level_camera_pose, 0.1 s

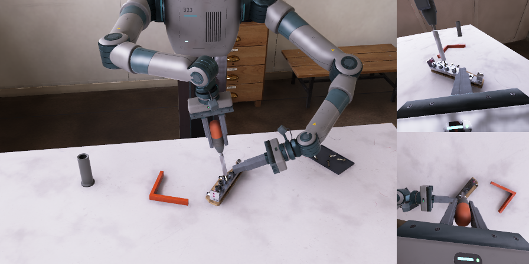R 58 830 1141, 19 98 4, -98 19 -4, 35. L 127 991 1200, -92 39 -3, -3 0 100, 0. Base. Camera 1032, 0 57 82, 100 1 0
R514708535519598504402519496035 L532748550408539497497500600000 B500500500

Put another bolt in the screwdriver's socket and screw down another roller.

R520707536507600503400508496025 L532749550409541497497500600000
